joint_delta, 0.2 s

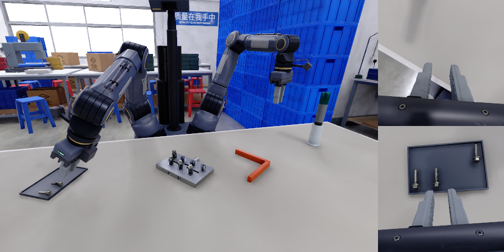R joints -23 48 -50 69 -17 78 107, 519 -386 58, -24 -49 -84, -90 44 0, 20. L joints -24 -6 -37 93 -23 87 17, 332 401 172, 1 0 -100, 50 -86 1, 25. Torso joints 310. Base. Camera 1046 -164 369, -91 22 -36, 23 97 0

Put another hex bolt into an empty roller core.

R521539479478482515517500 B500500500
